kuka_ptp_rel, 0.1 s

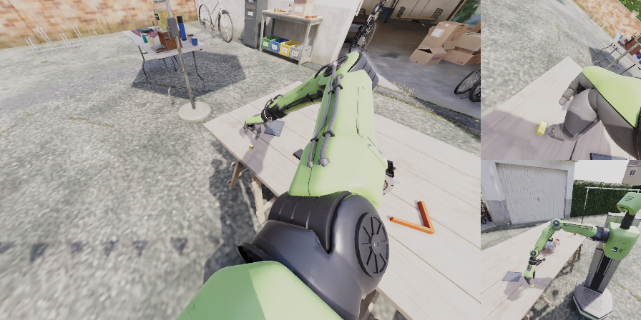R joints -50 108 76 17 104, 475 -558 95, 3 0 -100, 100 9 3, 25, tips 15 19 124, 15 75 126, 7 44 74, -10 40 66. Torso joints 644. Base. Head -48 50. Camera 102 -58 635, 43 -48 -77, -74 -67 0

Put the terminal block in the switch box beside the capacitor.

PTP_REL {A1 0.01, A2 -0.05, A3 0.03, A4 -0.02, A5 -0.05}
GRIP(25.1)
SET_torso({t1 -9.6})
